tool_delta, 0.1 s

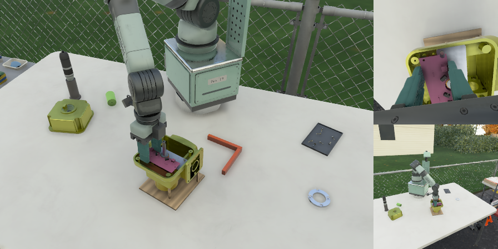R -105 661 660, -2 100 -3, 57 3 82, 41. Camera 810, 0 65 76, 100 0 0

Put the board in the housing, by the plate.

R501500504500500500495
